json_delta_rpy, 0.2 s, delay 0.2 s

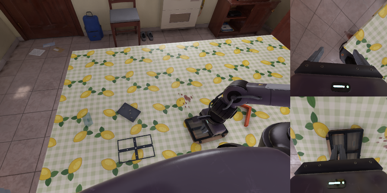R 260 -378 55, 0 0 -100, 100 -8 0, 5. L 258 458 134, 0 -1 -100, 40 -92 1, 98. Base. Head -20 55. Camera 120 -24 698, 54 -20 -82, -34 -94 0

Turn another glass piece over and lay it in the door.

{}
